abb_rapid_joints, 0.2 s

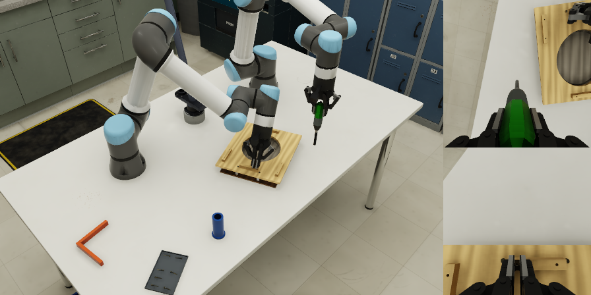R joints 36 22 108 122 117 105, 478 -91 85, 18 -44 -88, -92 -38 0, 6. L joints 16 14 85 98 90 -60, 588 132 277, 0 -1 -100, -97 -26 0, 30. Camera 1286 -1002 1202, -56 51 -65, 69 72 -3
T_ROB_R: MoveAbsJ [35.8,21.7,107.9,122.4,117.5,105.0], vmax, fine, tool0;
T_ROB_R: g_MoveTo 6.0;
T_ROB_L: MoveAbsJ [15.7,13.7,84.9,98.2,89.7,-59.5], vmax, fine, tool0;
T_ROB_L: g_MoveTo 30.1;

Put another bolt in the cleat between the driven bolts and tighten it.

T_ROB_R: MoveAbsJ [34.8,21.0,108.3,123.0,115.4,103.5], vmax, fine, tool0;
T_ROB_R: g_MoveTo 0.2;
T_ROB_L: MoveAbsJ [15.6,13.7,84.7,98.0,89.4,-59.6], vmax, fine, tool0;
T_ROB_L: g_MoveTo 18.4;
